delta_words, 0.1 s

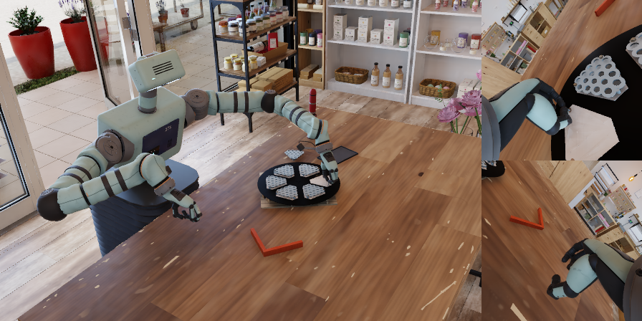R -219 860 1211, 0 100 0, 89 0 -45, 18, tips 14 18 91, 14 60 92, 5 36 62. L 260 967 1555, -1 100 2, -46 -2 89, 0, tips 15 -31 90, 16 -46 91, 5 -37 59. Base. Camera 1007, -3 48 88, 100 7 0

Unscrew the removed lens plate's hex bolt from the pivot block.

R right 0 open 1t500500500i500500500m500500500 L down 1 away 1 ccw 10t500497499i500504499m500500498 B500500500
